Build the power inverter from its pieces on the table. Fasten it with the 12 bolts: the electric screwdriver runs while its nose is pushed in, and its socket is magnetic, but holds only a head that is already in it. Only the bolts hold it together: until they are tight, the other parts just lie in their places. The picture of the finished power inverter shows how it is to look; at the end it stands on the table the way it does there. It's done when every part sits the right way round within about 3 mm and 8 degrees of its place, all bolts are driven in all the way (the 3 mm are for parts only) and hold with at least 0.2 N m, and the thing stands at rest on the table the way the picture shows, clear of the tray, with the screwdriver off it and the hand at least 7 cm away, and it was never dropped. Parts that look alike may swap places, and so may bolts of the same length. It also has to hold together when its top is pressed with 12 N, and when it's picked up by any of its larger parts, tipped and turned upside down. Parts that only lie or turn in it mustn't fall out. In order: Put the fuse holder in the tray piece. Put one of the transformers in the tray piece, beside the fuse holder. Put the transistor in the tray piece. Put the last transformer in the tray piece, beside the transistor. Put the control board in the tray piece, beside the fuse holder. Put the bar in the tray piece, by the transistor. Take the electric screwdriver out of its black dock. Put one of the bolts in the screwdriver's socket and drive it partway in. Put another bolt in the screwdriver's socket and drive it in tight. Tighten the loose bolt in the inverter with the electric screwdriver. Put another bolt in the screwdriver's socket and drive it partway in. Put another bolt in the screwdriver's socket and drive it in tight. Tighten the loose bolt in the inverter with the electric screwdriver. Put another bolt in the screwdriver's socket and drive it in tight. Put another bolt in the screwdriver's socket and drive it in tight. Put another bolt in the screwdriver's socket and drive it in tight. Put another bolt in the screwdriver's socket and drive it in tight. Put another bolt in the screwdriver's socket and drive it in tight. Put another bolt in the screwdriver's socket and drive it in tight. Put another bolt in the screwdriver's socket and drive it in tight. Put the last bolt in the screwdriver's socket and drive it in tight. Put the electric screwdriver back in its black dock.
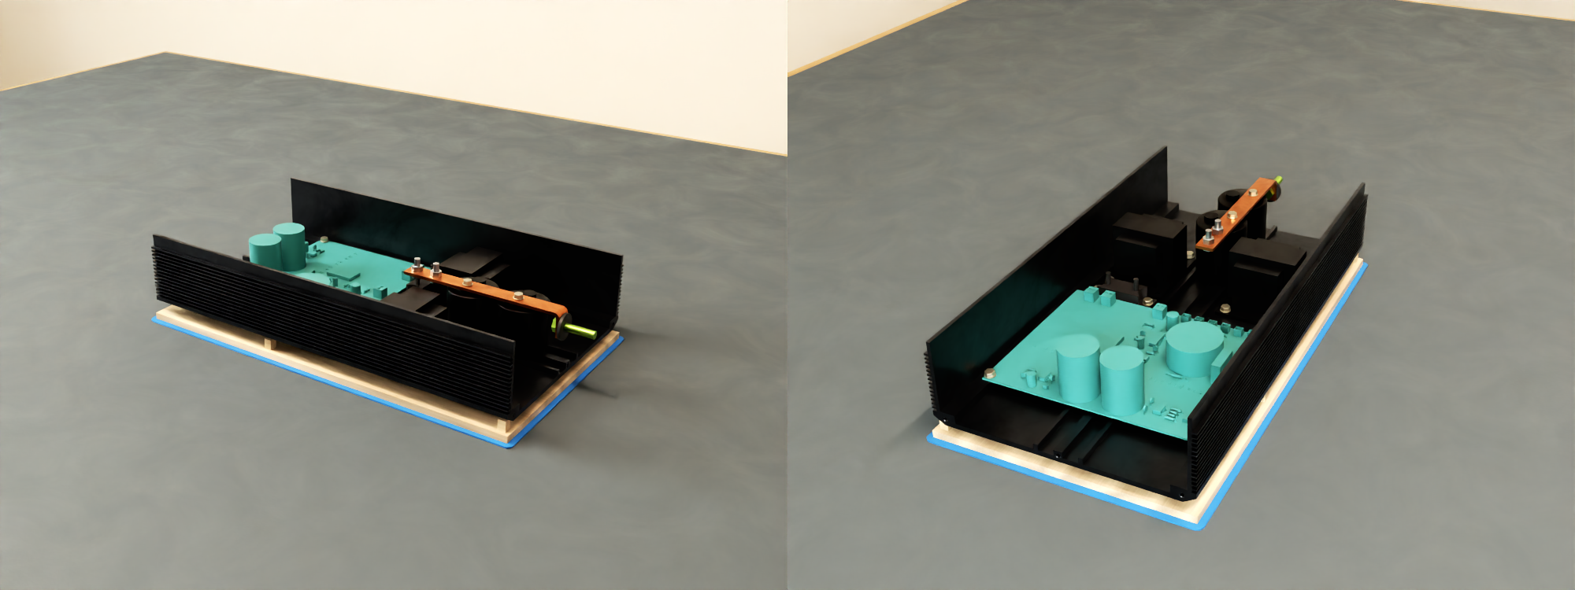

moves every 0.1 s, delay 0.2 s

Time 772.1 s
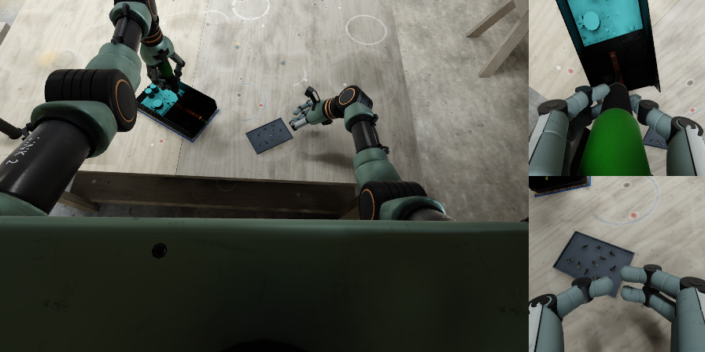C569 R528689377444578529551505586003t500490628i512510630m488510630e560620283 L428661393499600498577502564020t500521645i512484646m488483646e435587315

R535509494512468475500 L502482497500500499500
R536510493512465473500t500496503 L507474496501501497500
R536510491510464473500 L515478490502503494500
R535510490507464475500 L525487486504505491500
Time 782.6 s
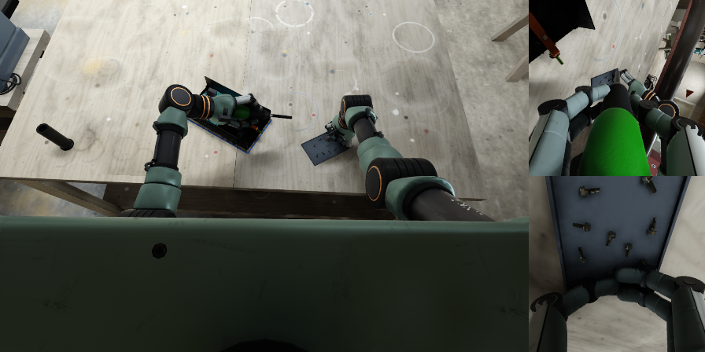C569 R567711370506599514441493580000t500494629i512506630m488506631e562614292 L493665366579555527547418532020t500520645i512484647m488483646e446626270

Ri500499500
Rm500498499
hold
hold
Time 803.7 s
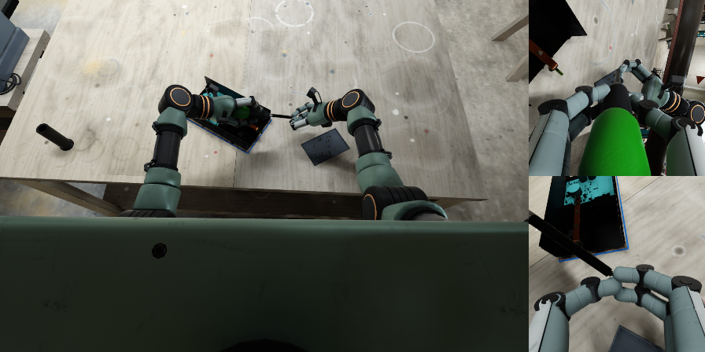C569 R525687376437571531557515581000t500496629i512505630m488503630e561621281 L493665366579555527554417514020t500521645i512484646m488483646e446626269

Rt500502499i500497499m500498499
Rt500501499i500498499
Rm500499499
R501499499t500501500m500499500
R502500499i500499500
R502500499t500501500m500499500
R502500499t500500499
R503501500t500500499
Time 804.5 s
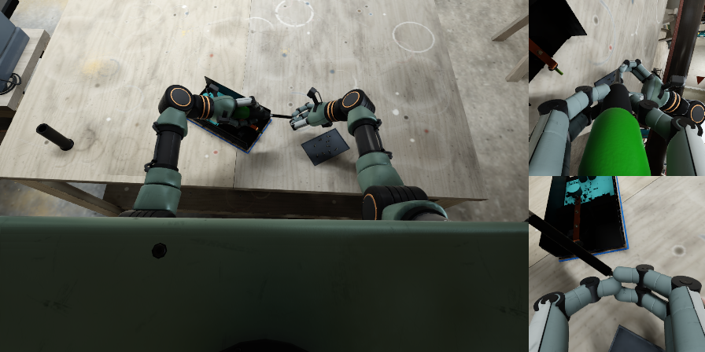C569 R525687376437571531557516581000t500496629i512505631m488504631e561621281 L493665366579555527554417514020t500521645i512484646m488483646e446626269

hold
hold
Rt500501500m500500499
hold
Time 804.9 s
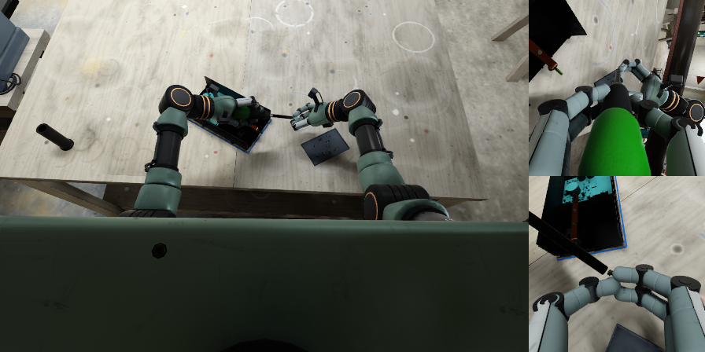C569 R526688376437571531557516581000t500495629i512504631m488504631e562621282 L493665366579555527554417514020t500521645i512484646m488483646e446626269

hold
hold
Rm500499500
hold
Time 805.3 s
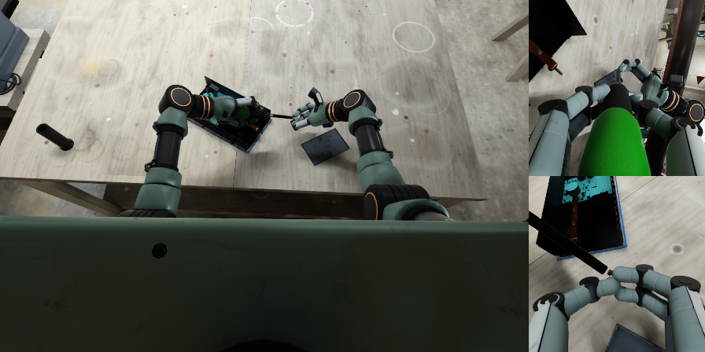C569 R526688376437571531557515581000t500495629i512504631m488504631e562621282 L493665366579555527554417514020t500521645i512484646m488483646e446626269

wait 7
R501499499
hold
R501499500
hold
hold
R500499498
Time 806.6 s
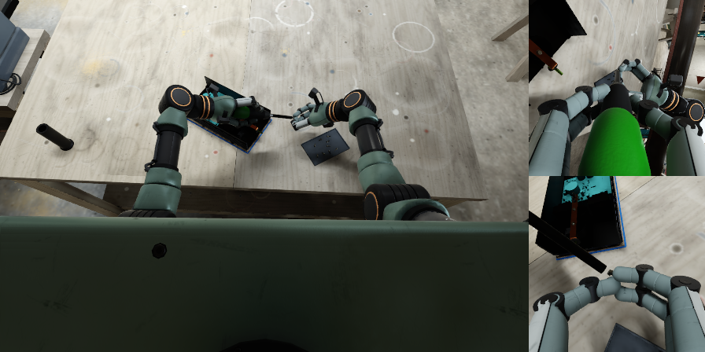C569 R526688377437571531557515581000t500495629i512504631m488504631e562621282 L493665366579555527554417514020t500521645i512484646m488483646e446626269

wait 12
Ri500499499
Rt500503498i500498498m500497498
R503501500t500504497i500496497m500496497
R509505501t500505497
R515508503m500496498
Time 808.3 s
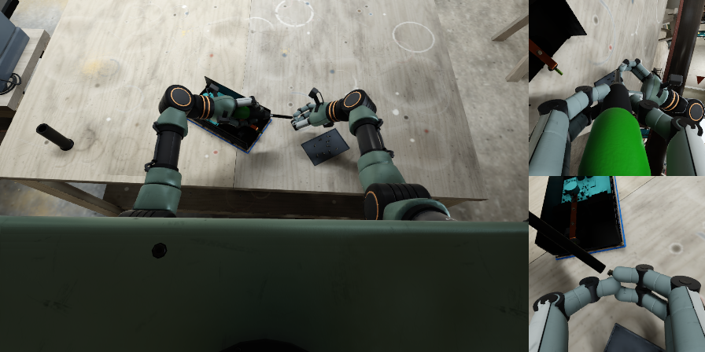C569 R526688376437571531557515581000t500495629i512504631m488504630e562621283 L493665366579555527554417514020t500521645i512484646m488483646e446626269

R517509505
R514507505
R507503502t500504498m500497499
R502500499
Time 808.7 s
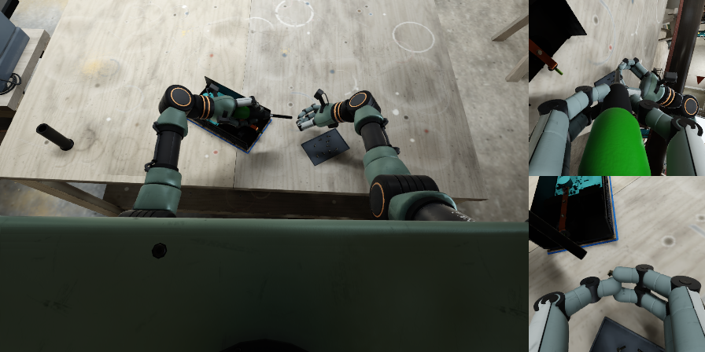C569 R532692379437571531557516581000t500496629i512504630m488503630e565617288 L493665366579555527554417514020t500521645i512484646m488483646e446626269

Rt500503498i500497498
Rm500498498
hold
hold
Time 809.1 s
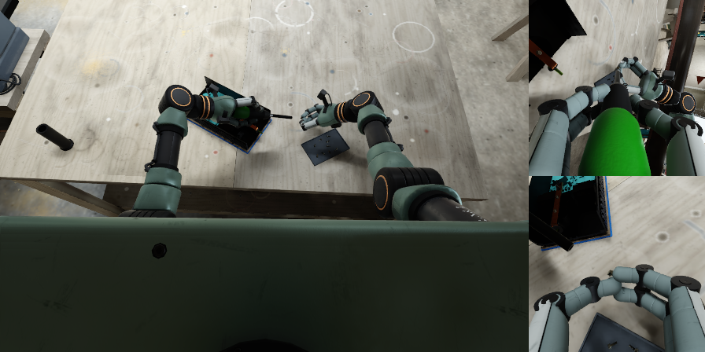C569 R534693379437571531557515581000t500496629i512504631m488503630e566617288 L493665366579555527554417514020t500521645i512484646m488483646e446626269

hold
Rm500497499
Rt500504498i500496498
hold
Rt500503498i500497498
Rt500502499i500497499m500498499
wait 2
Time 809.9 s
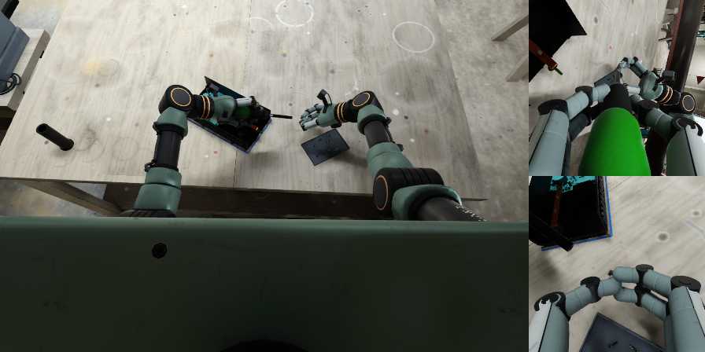C569 R533693379437571531557515581000t500496629i512504631m488503631e566617288 L493665366579555527554417514020t500521645i512484646m488483646e446626269

Rt500501499i500498499m500499499
hold
hold
Rt500502498i500498498m500498498
Rt500503498
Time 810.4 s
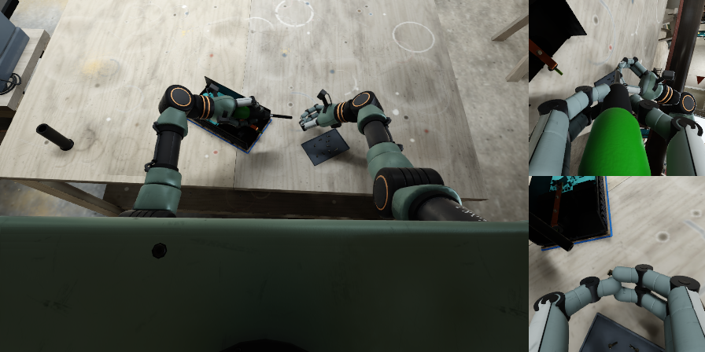C569 R533693379437571531557515581000t500496629i512504631m488503630e566617288 L493665366579555527554417514020t500521645i512484646m488483646e446626269

Ri500497498m500497499
Rt500504498i500496498m500497499
hold
Rt500503498i500497498
Rt500502499i500498499m500499499
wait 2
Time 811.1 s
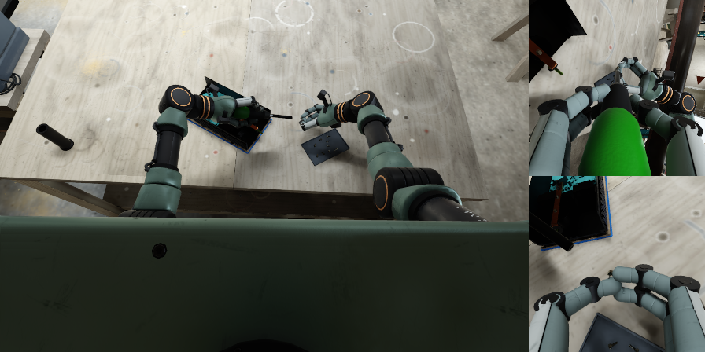C569 R533693379437571531557515581000t500496629i512504631m488503630e566617288 L493665366579555527554417514020t500521645i512484646m488483646e446626269

Rt500502498
hold
Ri500497498m500498499
Rt500503498m500497498
hold
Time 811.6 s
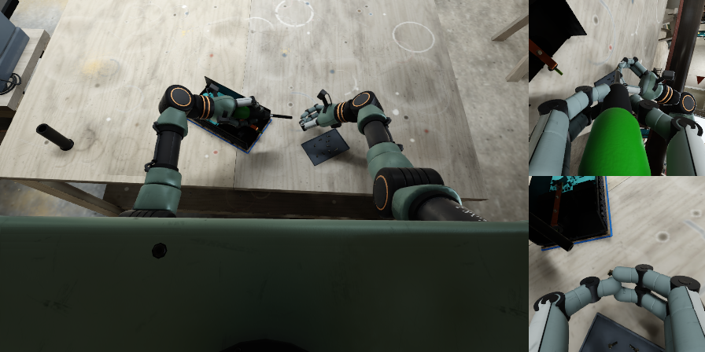C569 R533693379437571531557515581000t500496629i512504631m488504630e566617288 L493665366579555527554417514020t500521645i512484646m488483646e446626269

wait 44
R499498498 L500498499501501500500
R496496497500501500500 L500498499503502501500
R492493495499502499500 L499498499506504502500
R488490493498504499500 L499498498510506503500
R486489492498504499500 L499498498512508504500
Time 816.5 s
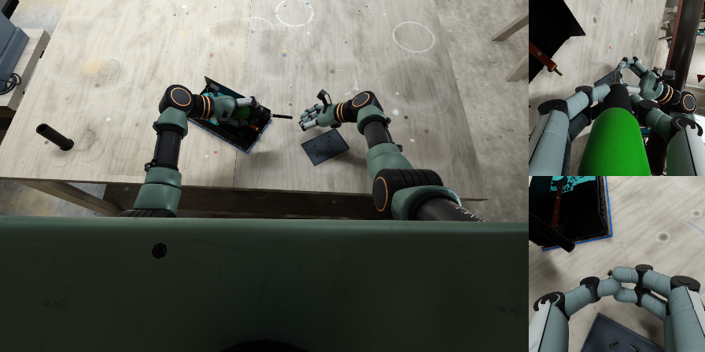C569 R532692378437572531558516580000t500496629i512504631m488503630e565618286 L493665366579555527555417510020t500521645i512484646m488483646e446626269

R487490493498503499500 L500498498512508504500
R490492496 L500498499511507504500
R495495498 L500499499508505503500
R498496498500500500500 L500498499504503501500
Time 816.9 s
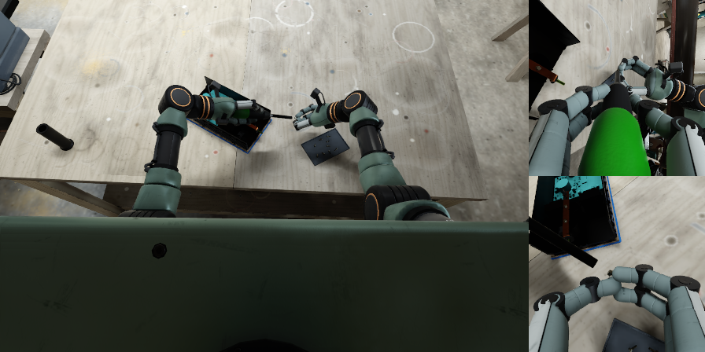C569 R527688376440574532562517577000t500496629i512504631m488503630e561622280 L493665366579555528559420490020t500521645i512484646m488483646e446627269

L500498499
hold
hold
hold
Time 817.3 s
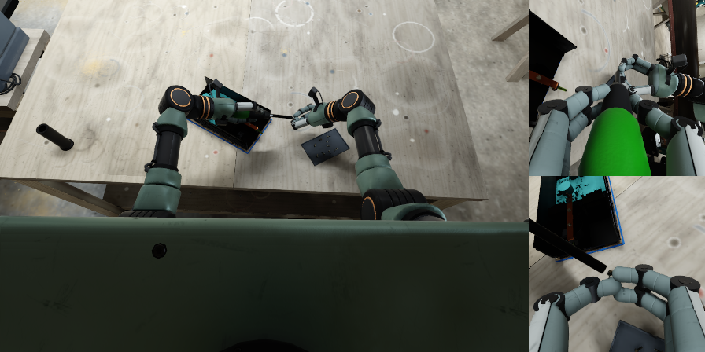C569 R526687376440574532562517576000t500496629i512504631m488503630e561622280 L493665366579555528560422483020t500521645i512484646m488483646e446626269

hold
L499498499501500501500
hold
L500499498500500500500
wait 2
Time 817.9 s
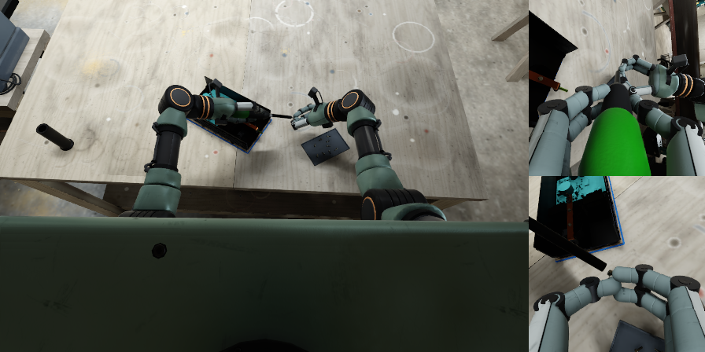C569 R526687376440574532562517576000t500496629i512504631m488503630e561622280 L493665366579555528561422483020t500521645i512484646m488483646e446627269

hold
hold
hold
hold
hold
hold
L500498499
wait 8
R499498498
R497497498
R496497498
R497497498
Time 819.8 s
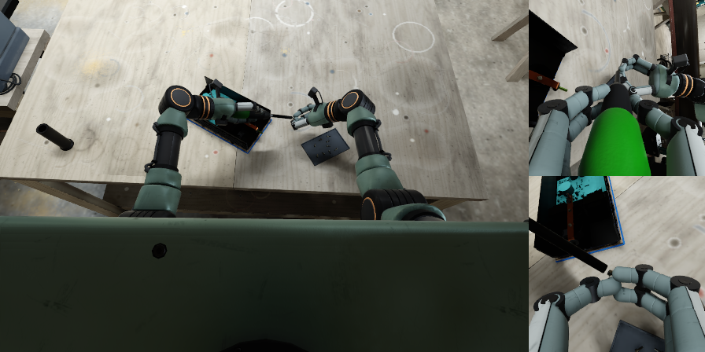C569 R526687375440574532562517576000t500496629i512504631m488503630e560622279 L493665366579555528561422483020t500521645i512484646m488483646e446627269

R498498498 L500498499498499499500
R497498499 L500498499492495497500
R497499499 L500499499487491496500
L501499499486490495500
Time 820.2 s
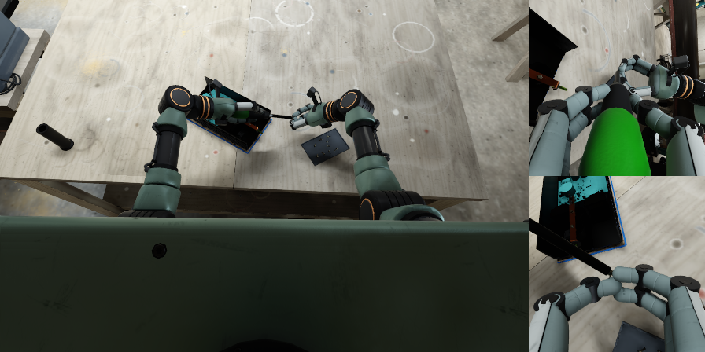C569 R525687375440574532562517576000t500496629i512504631m488503630e560622279 L493665366579555528559420489020t500521645i512484646m488483646e445626270

L501499498485490495500
Rt500507495i500494496m500494497 L501499499485490495500
R499497499t500504497i500496497m500496498 L501499499485490495500
Rt500502498i500497498m500498499 L501499499484489495500
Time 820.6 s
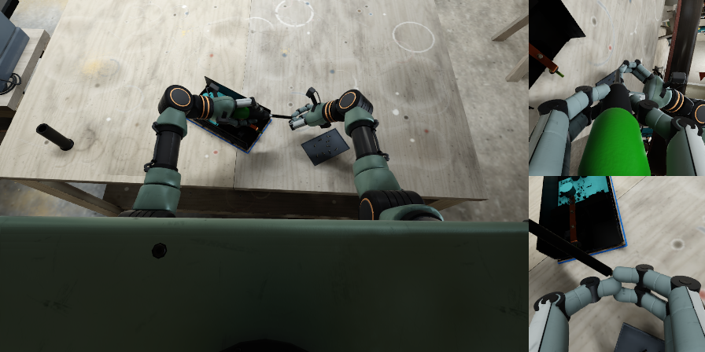C569 R525687375440574532562517576000t500496629i512504631m488503630e560622279 L493665366579555527553417516020t500521645i512484646m488483646e446626270

R499496499t500500499i500498500m500501500 L500499499484489495500
R500496499t500502499i500497499m500498499 L500499499485490495500
R500496499 L500499499485490495500m500528486
L501499499485490495500
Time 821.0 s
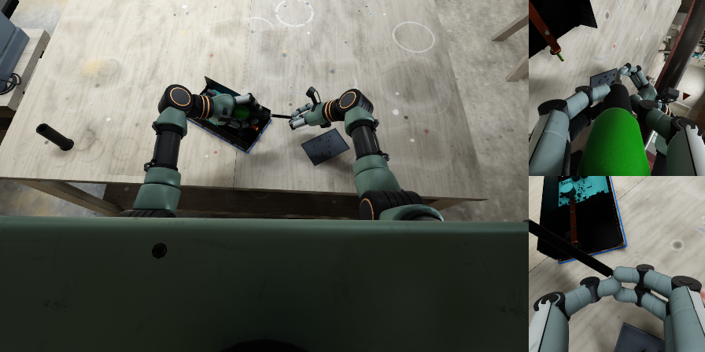C569 R525686375440574532562517576000t500496629i512505631m488504630e560622279 L493665365579555527542420542020t500521645i512484646m488483646e445626270

R499497498t500503498i500496498m500497499 L501499499485490496500
R498498498i500495497 L501499499484489496500
Rt500504497m500496498 L501499499484489495500
R498498498 L501500499485490495500
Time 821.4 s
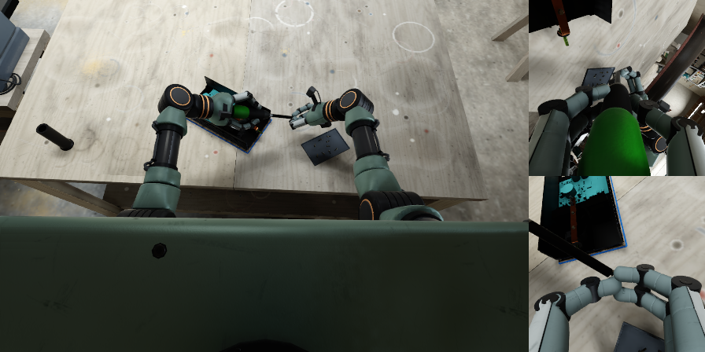C569 R525686375441574532562517576000t500496629i512505631m488503631e560623279 L493665365579555526528430566020t500521645i512484646m488483646e445626270

R498498498t500502498i500496497m500497498 L500499499487491496500
L500499499492495498500
Rt500503498
hold
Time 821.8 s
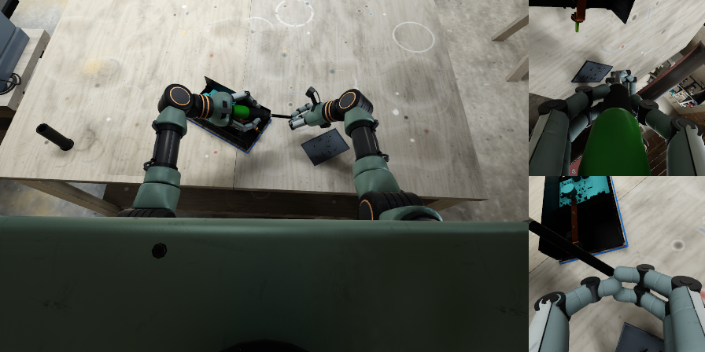C569 R524686375440574532562517576000t500496629i512505631m488503630e559623278 L493665365579555526515442580020t500521645i512484646m488483646e445626270

R499498499
hold
L501499499
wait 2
R500499499t500502499i500496498m500498499
R501500500t500501499i500497498m500499499
R502500500
R503500500t500501500i500497499
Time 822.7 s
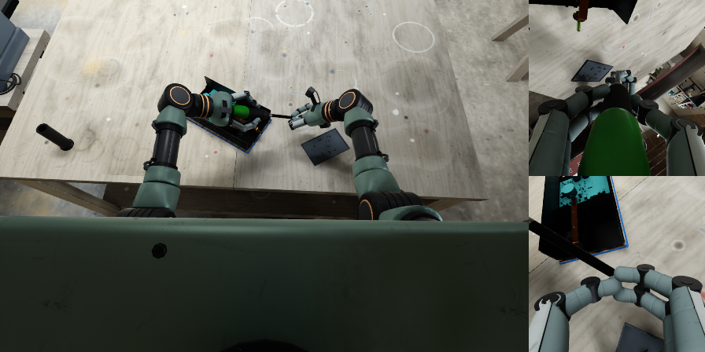C569 R524686375440574532562517576000t500496629i512505631m488503630e559622279 L493665365579555526515442580020t500521645i512484646m488483646e445626270

R503500500t500501500i500498499m500499500
hold
R501499499
hold
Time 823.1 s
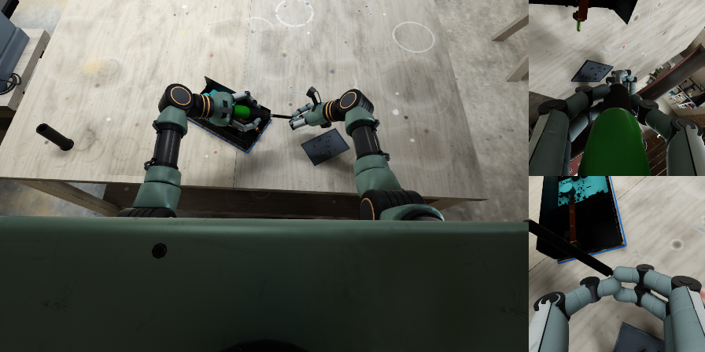C569 R525687376440574532562517576000t500496629i512505631m488503631e560622279 L493666365579556526515442580020t500521645i512484646m488483646e445626270

hold
hold
Rt500500499
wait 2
Rt500501500
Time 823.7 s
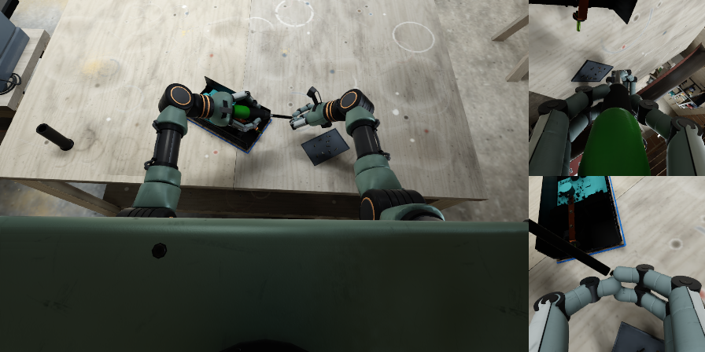C569 R525687376440574532562517576000t500495629i512505631m488503631e560622279 L493666365579556526515442580020t500521645i512484646m488483646e445626270

hold
hold
hold
hold
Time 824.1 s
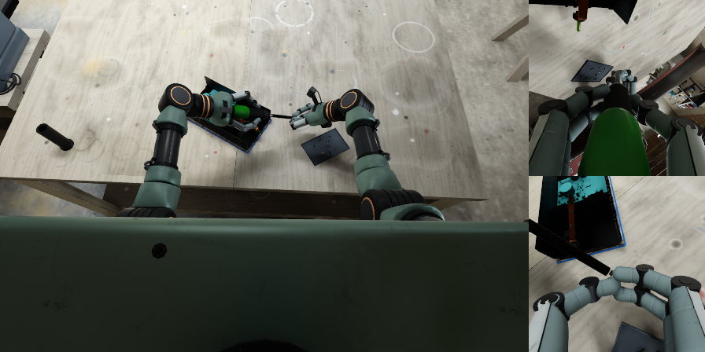C569 R525687376440574532562517576000t500495629i512505631m488503631e560622279 L493666365579556526515442580020t500521645i512484646m488483646e445626270

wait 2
R501499499
R501500499
hold
R501499499
hold
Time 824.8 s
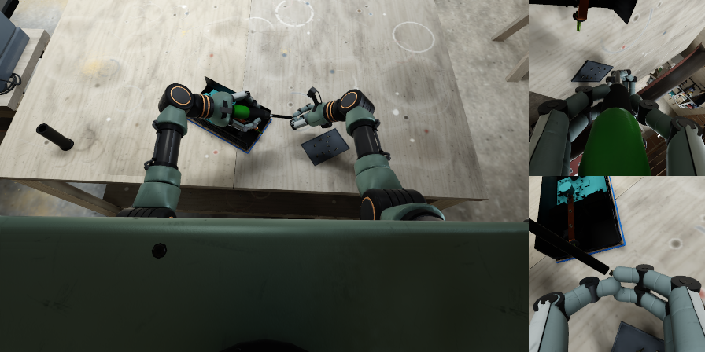C569 R526687376440574532562517576000t500495629i512505631m488503631e560622280 L493666365579556526515442580020t500521645i512484646m488483646e445626270

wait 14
R500499499
Rt500498500i500502500m500503500 L498497498
Rt500494500i500506500m500507500 L495494498
Rt500492500i500507500m500509500 L491491498500500501500
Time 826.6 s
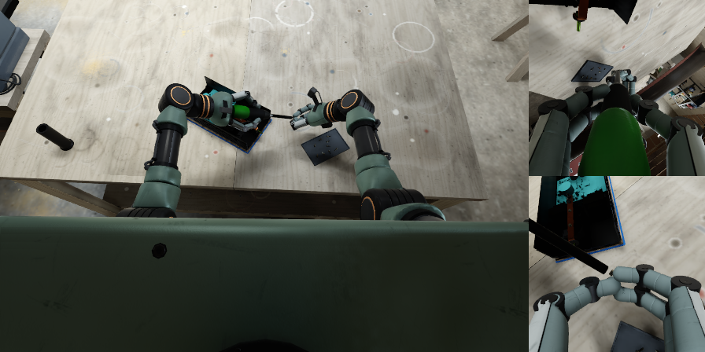C569 R526687376440574532562517576000t500495629i512505631m488504631e560622280 L493665365579556526515442580020t500521645i512484646m488483646e445626270

Rt500493500i500506500 L485486499500501504500
L477479503499502508500
L470473508498503513500
L464471512498505518500
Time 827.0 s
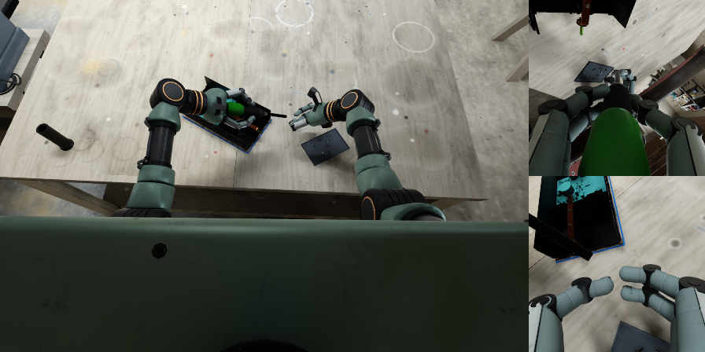C569 R526687376440574532562517576008t500487629i512512631m488512631e560622280 L486660366576561524520444580020t500521645i512484646m488483646e442626271

L460473514497505522500
R500499499 L460477516496504523500
L461482517495503523500
L461487516494503524500
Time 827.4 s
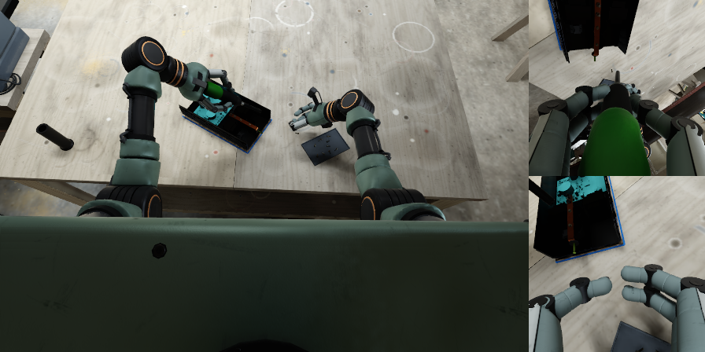C569 R526687376440574532562517576009t500486629i512512631m488512631e561622280 L469650371556581517540456580020t500521645i512484646m488483646e438620284

L460492515493502524500
L460498516493500524500
L461504515494499523500
L465508514494499521500i500526487
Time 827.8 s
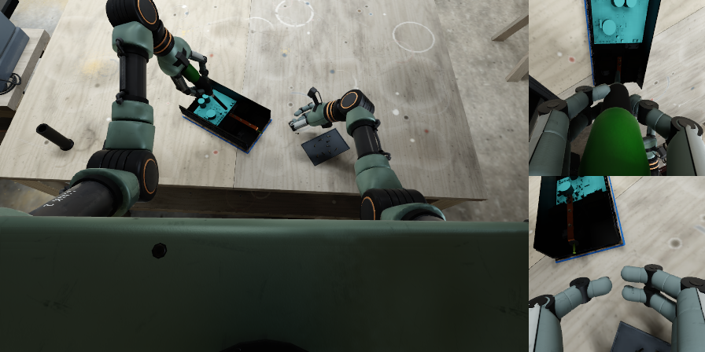C569 R526687376440574532562517576009t500486629i512512631m488512631e560622280 L451648379525597507553481583020t500521645i512484646m488483646e438610297

L472510511495499517500t500468484
L481508506497499511500
L489505502499499507500
hold
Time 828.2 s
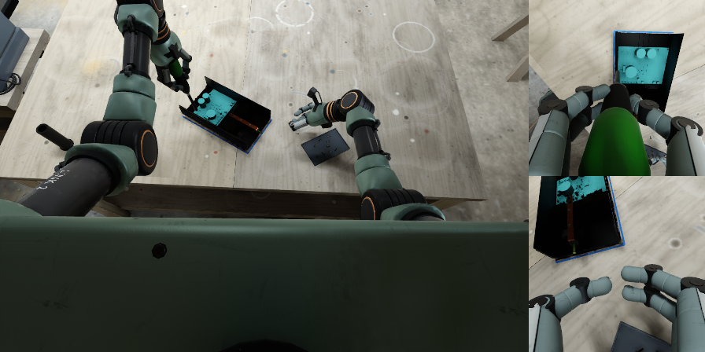C569 R526688375440574532562517576009t500486629i512512631m488512631e560622279 L438652384501600499554500584020t500521645i512485646m488483646e439603304

L500499499500500501500
hold
R500499499
hold
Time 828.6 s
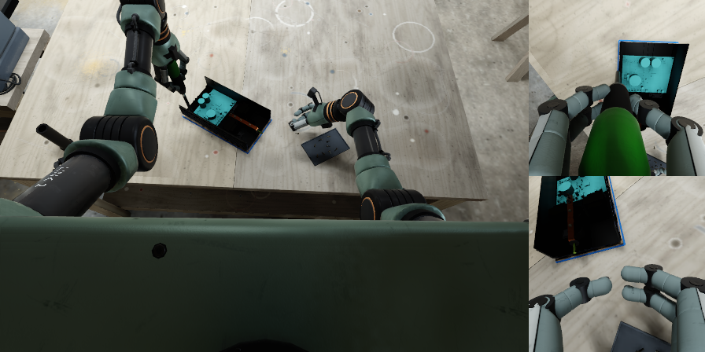C569 R526687376440574532562517576009t500486629i512512631m488512631e560622279 L437653384498600499553502585020t500521645i512485646m488483646e439602305

B499497500
B495487500
B490473501
L505495496 B486460501
B483450501
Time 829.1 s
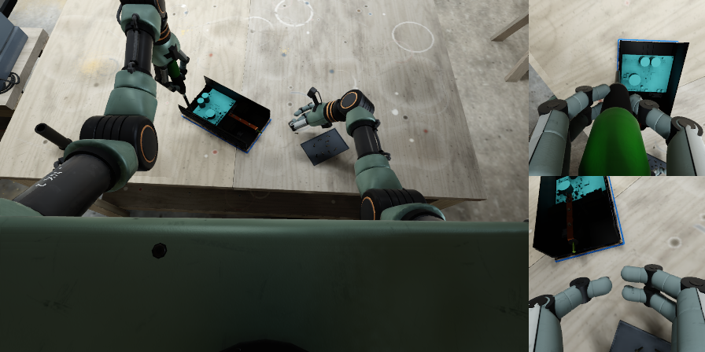C569 R527688375441574532562517576009t500486629i512512631m488512631e565622278 L438653384499600498553502585020t500521645i512484646m488483646e444602303

B480445500
B480445500
B483451501
B485458501
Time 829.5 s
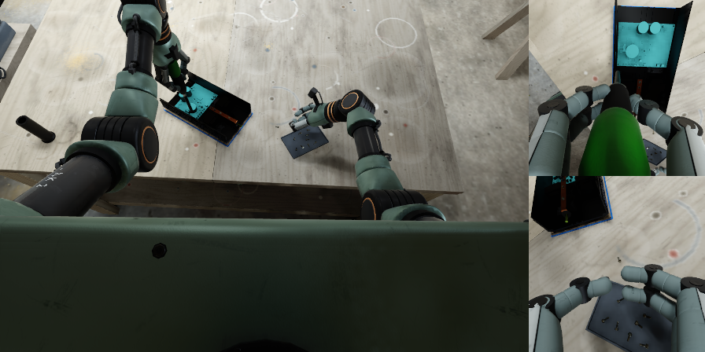C569 R526688375440574532562517576009t500486629i512512631m488512631e562622278 L437652384498600499553502585020t500521645i512485646m488483646e441603304

B489470501
B494485500
hold
hold
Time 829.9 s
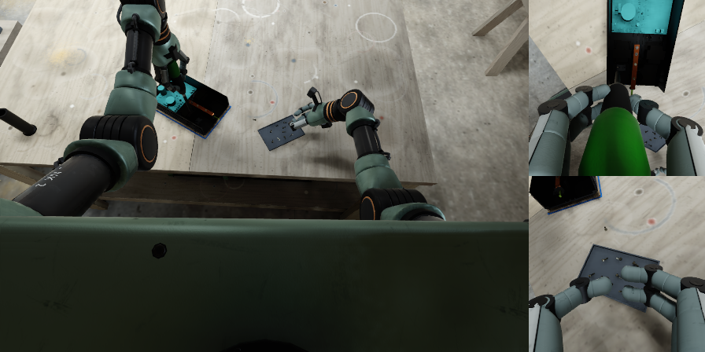C569 R525687376440573532562517577009t500486629i512512631m488512631e559622280 L436652385498600499553502585020t500521645i512485646m488483646e438602306

hold
hold
hold
hold
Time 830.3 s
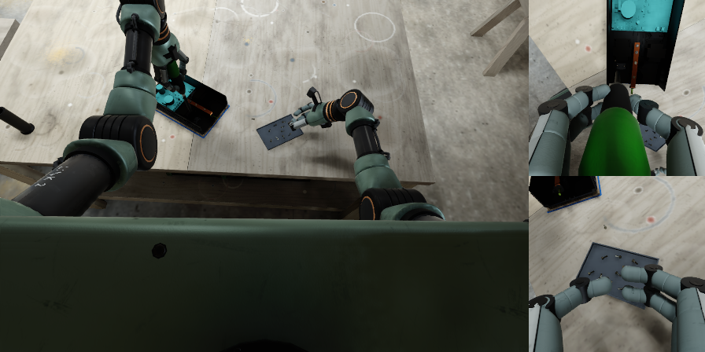C569 R526687376441574532562517576009t500486629i512512631m488512631e562622279 L437653384499600499553502585020t500521645i512485646m488483646e441602305

hold
hold
hold
hold
